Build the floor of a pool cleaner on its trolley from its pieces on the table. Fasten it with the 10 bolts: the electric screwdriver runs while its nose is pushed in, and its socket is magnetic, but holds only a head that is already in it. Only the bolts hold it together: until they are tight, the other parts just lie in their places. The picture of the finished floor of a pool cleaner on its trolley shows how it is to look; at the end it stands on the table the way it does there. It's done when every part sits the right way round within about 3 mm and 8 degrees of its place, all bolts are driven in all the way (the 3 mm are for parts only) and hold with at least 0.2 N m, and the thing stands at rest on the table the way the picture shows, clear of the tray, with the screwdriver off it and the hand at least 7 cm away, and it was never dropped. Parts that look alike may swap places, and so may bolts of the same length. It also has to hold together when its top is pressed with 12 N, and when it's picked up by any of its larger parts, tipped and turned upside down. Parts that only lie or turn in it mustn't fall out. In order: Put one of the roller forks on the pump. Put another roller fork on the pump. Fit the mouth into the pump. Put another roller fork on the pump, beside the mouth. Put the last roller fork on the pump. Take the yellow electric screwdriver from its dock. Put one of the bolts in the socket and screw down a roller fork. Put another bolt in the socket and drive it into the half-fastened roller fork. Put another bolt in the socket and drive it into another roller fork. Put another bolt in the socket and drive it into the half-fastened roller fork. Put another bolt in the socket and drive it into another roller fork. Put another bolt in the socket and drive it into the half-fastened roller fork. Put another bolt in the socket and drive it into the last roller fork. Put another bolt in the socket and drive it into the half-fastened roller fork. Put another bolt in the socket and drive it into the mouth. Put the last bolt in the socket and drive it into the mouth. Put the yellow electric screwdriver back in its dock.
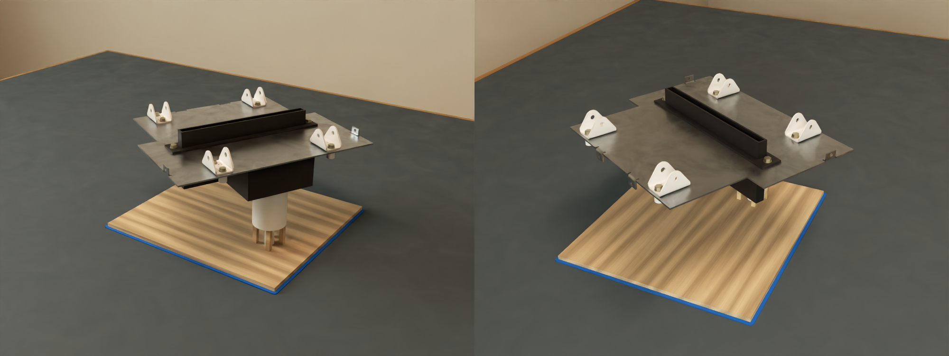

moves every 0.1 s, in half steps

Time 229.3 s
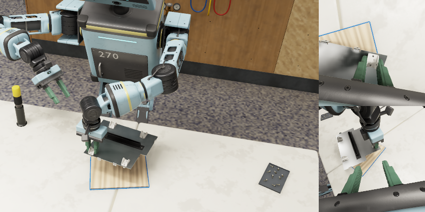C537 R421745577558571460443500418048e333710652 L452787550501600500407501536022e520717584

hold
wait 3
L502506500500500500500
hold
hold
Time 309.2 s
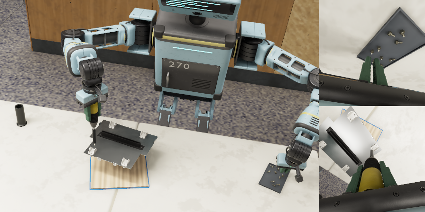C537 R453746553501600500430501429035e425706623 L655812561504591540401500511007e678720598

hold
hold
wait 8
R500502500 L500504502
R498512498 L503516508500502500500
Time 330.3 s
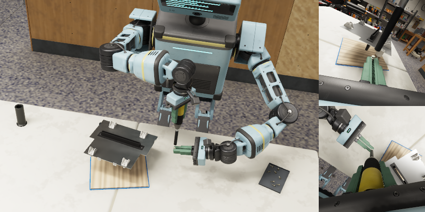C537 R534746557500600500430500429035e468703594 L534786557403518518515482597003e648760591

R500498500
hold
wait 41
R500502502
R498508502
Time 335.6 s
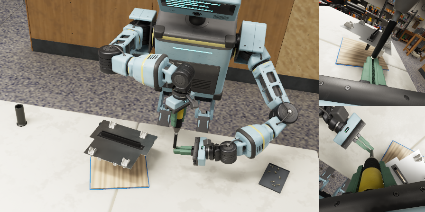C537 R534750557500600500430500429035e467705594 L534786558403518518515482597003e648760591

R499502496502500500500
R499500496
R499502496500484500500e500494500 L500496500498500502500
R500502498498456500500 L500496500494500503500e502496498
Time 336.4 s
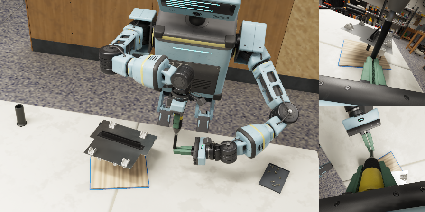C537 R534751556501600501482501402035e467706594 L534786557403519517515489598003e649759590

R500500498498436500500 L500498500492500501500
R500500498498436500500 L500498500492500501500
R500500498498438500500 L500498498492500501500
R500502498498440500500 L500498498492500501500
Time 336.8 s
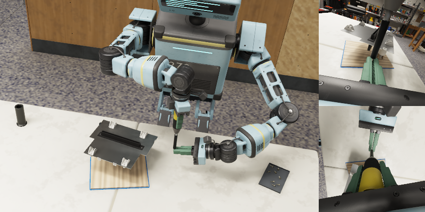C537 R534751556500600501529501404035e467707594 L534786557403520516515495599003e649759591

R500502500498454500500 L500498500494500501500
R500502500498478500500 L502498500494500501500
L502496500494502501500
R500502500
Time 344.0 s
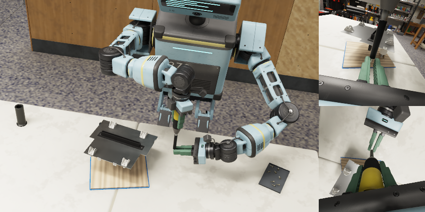C537 R534751556500600500543500410035e467707594 L534786557403520516516499599009e649759591

R498484500
R487474498 L502502502
R471464497 L506504501502498498500
R450464495 L518506501507498493500
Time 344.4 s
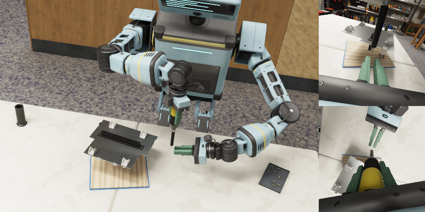C537 R529745556500600500543500410035e465705595 L535786557403521515515498599009e650759591

R434468493 L537508502514496485500
R421474492 L559514502522492476500
R411478489 L580522502529488468500
R407486490 L594524502532486462500
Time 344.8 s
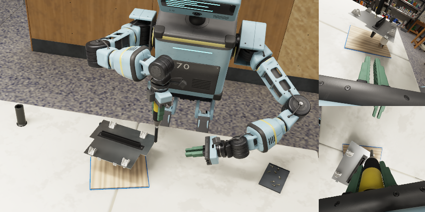C537 R511741554500600500543500410035e454703599 L549790557408537513506478597009e659750591

R405494488 L598524503533482460500
R406498488 L598524503533480460500
R409498490 L598526503534478462500
R409498490 L600526503531474460500e539438515
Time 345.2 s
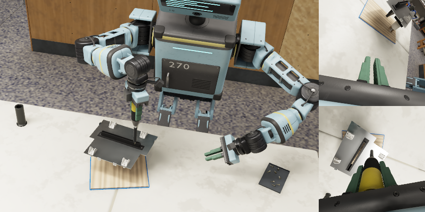C537 R491740552500600500543500410035e442704606 L570795558420559512481457588009e671736594

R407498492e457498534 L602526502530472460500
R405498492 L602524500528470461503
R409500492 L604522502526468461503
R411508491 L604522502524466461496
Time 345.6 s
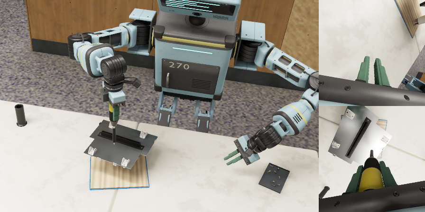C537 R473741550501600500543500410035e434705613 L590800558436576509452451572012e678725599

R411516489 L606520500520466462500
R415520491 L606520500518464462500e523472524
R430520492 L604522502516460463500
R450516493 L602522502514460463500
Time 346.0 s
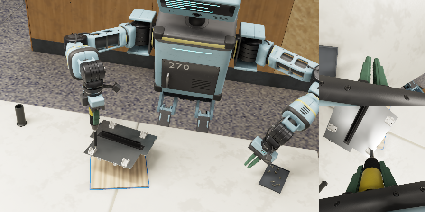C537 R454746548501600500543500410035e429708618 L616805559460592505419462544007e684720605

R469508495 L604520502512460463500
R483504497 L606522502508458462500
L604522502506456462500e512490522
L598520501502458467500
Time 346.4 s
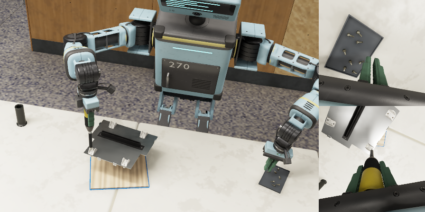C537 R450746547500600500543500410035e428708619 L638809559485599502402485513007e687718611

L589518500501464471500
L569518502500472478500
R500496500 L540506499500482486500
L521504502499490492500
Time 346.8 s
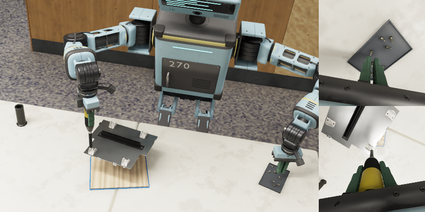C537 R450747547500600500543500410035e428708619 L651812559499600500400499495007e689718614

hold
L502500500500500498500
hold
hold
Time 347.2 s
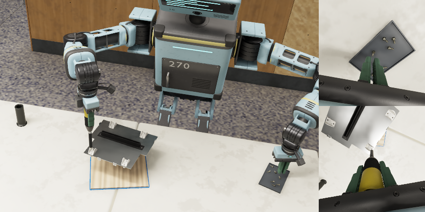C537 R450747547500600500543500410035e428708619 L652812559500600500400500494007e689718614

hold
hold
hold
hold
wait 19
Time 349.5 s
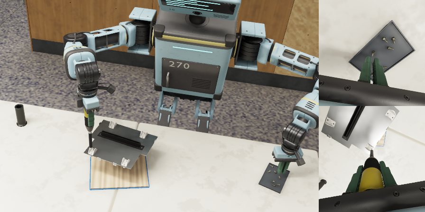C537 R450747547500600500543500410035e428708619 L652812559500600500400500494007e689718614

hold
hold
hold
hold
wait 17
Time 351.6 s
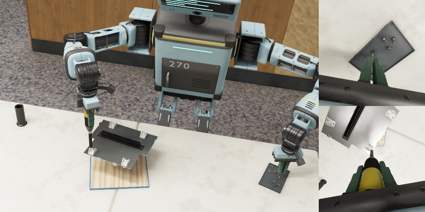C537 R450747547500600500543500410035e428708619 L652812559500600500400500494007e689718614

hold
hold
hold
hold
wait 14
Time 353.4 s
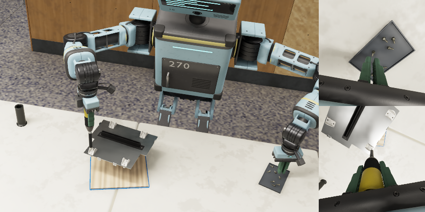C537 R450747547500600500543500410035e428708619 L652812559500600500400500494007e689718614

R500502500 L500506500
R500512500 L500518500
R500518502 L500526500
R500518502 L500528502
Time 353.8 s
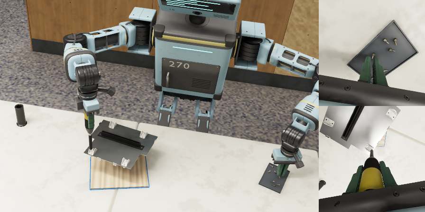C537 R450749547500600500543500410035e428709619 L652815559500600500400500494007e688719613

R500514500 L498524502
R502510500 L498516502
R502508500 L500510500
R500506502 L502504498
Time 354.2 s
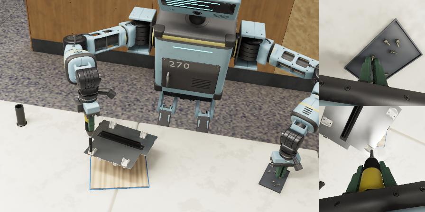C537 R451752547500600500543500410035e428710619 L651819559500600500400500494007e687720611

R500504502
R500502500 L501500496
hold
R500500500 L500500498
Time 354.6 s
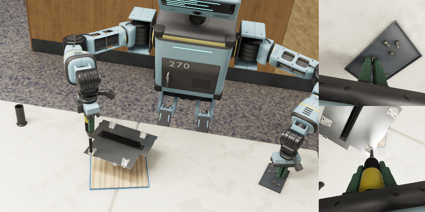C537 R450753547500600500543500410035e427711619 L652819559500600500400500494007e687720611

hold
L500500500500500500493
L500500500
hold
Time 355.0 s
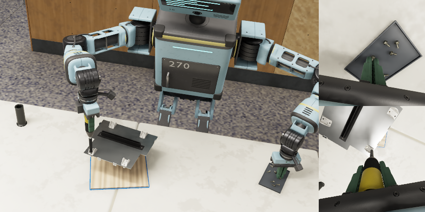C537 R450753547500600500543500410035e427711619 L652819558500600500400500494003e687720611

hold
hold
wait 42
R500502500 L500496500
R500508500 L498492500500500502500
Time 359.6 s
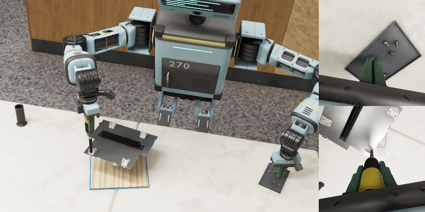C537 R451754547500600500543500410035e427711619 L651819558500600500400500494003e687720611

R500512500 L488484500501506506500
R500510500 L471478499502512510500
R500512500 L447478497501520516500
R500512500 L424478497502528524500
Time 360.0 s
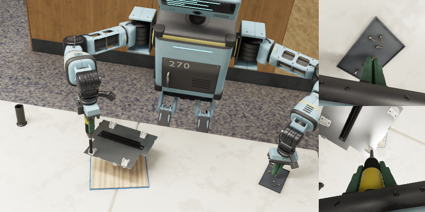C537 R451755547500600500543500410035e427712620 L643814558490600502401490506003e687720611

R500512500 L412480497501534530500
L408480498500536533500
L402476499496536533500e486500476
L398472500494536536500
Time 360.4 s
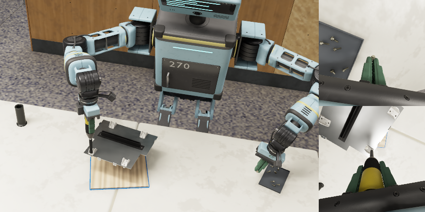C537 R451755547500600500543500410035e427712619 L625810558471595505409470529003e684720607

R500510500 L400472497492536536500
L404476499490534534500
L404478499488534535500
L398476500487534539500
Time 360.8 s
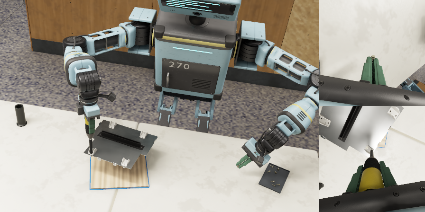C537 R451756547500600500543500410035e427712619 L601804558446584510434450557003e680723601

R500510500 L396478500483532540500
L396480500481530540500e471528473
L402476499480528538500
L406472498478526536500
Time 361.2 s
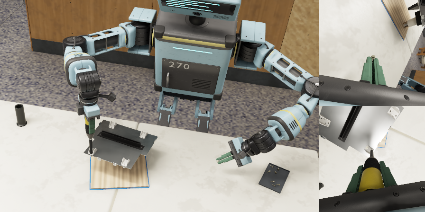C537 R451756547500600500543500410035e427712619 L579799558427567514464445576003e674730596

R500510500 L407472500476524537500
L403474501474522539500
R500510500 L404476499474520539500
L408476498474518539500
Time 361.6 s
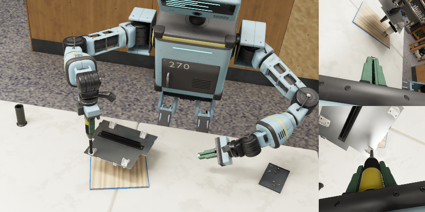C537 R451756547500600500543500410035e427712619 L558793558413546516493455589003e666741592

R500512500 L408476498472516539500
L407476500470514540500
L417478501474510535500
L433480498479506528500
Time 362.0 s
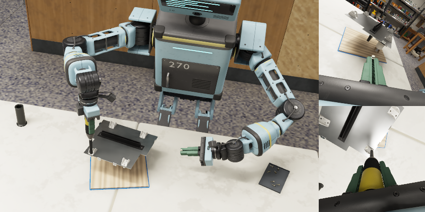C537 R451756547500600500543500410035e427713620 L539788558405525518512475596003e654755591

L455484498483504521500
L473490499490502514500e479514498
L487494498495502507500
hold
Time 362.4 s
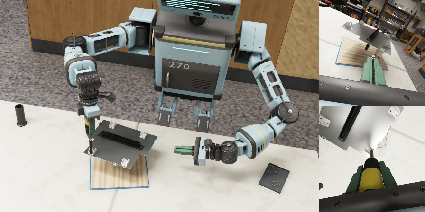C537 R451756547500600500543500410035e427713619 L534786558403517519516482597003e649759591

hold
hold
hold
hold
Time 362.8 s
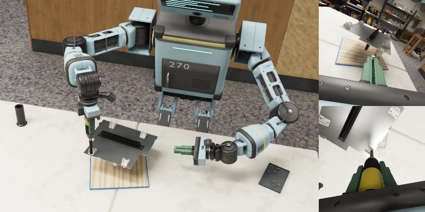C537 R451756547500600500544500410035e427713620 L534786558403518519516482597003e649759591

hold
hold
hold
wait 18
R498506500
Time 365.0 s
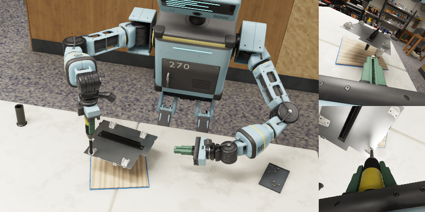C537 R451756547500600500543500410035e427713619 L534786558403518519516482597003e649759590

R498504500
R500496500
R500488500
R506474501
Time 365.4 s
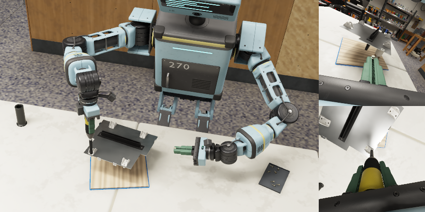C537 R451755547500600500543500410035e427712619 L534786558403518519516482597003e649759590

R517456503
R535452504
R554456505
R570460506e519476482 L500502500
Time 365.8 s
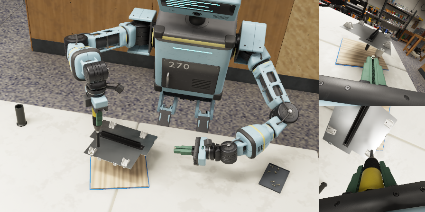C537 R458746548500600500543500410035e429709617 L534786558403518519516482597003e649759590

R583466510
R594476514
R600488517
R600496517
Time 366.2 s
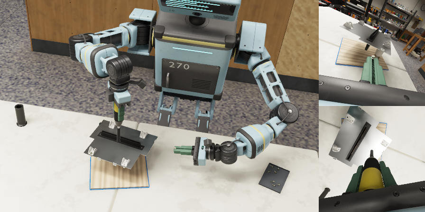C537 R480741551500600500543500410035e435705612 L534786558403518519516482597003e649759590

R600496515
R599496511
R599496509
R597498509e553488466
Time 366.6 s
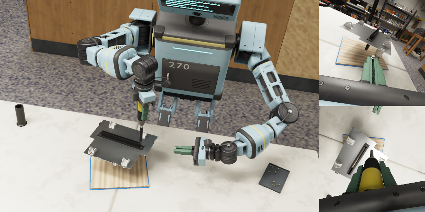C537 R502741554500600500543500410035e445705604 L534786558403518519516482597003e649759590

R597502509
R597506511
R595510512
R589514511
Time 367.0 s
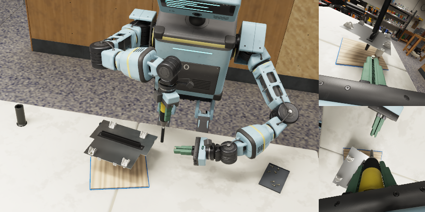C537 R523743556500600500543500410035e458703597 L534786558403518519516482597003e649759590

R583516508
R560512508
R533506504
R513502502
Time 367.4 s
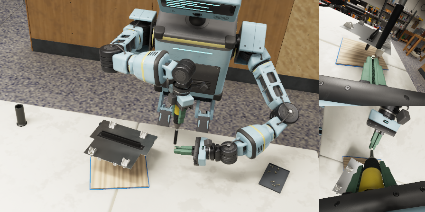C537 R534745557500600500543500410035e468704594 L534786558403518519516482597003e649759590

R504500501
hold
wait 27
R500500500
R500508500
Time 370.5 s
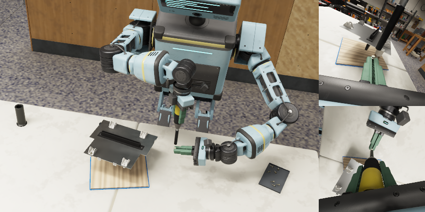C537 R534745557500600500543500410035e468704594 L534786558403518519516482597003e649760590

R500514502
R500518502
R500516500
R500512500
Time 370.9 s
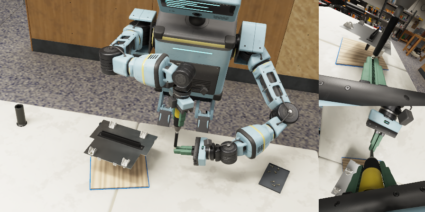C537 R534749557500600500543500410035e468706593 L534786558403518519516482597003e649760590

R500506500
R500506500
R500504500
R500502498
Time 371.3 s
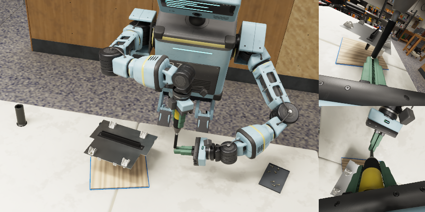C537 R534751557500600500543500410035e467707593 L534786558403518519516482597003e649760590

R500502498 L500496500
R499502496
R499502496500510500500 L500496500498500500500
R500502498498538500500 L498496500494500501500
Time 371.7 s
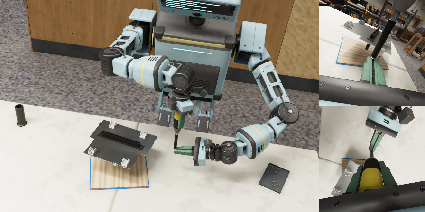C537 R534751556500600501542501409035e468707593 L534787558403518519515482597003e649759590

R500502500498560500500 L498496500492500503500
R500502500498568500500 L500496502492500503500
R500502500498568500500 L500496500492500503500
R500502500498566500500 L500496500492500503500
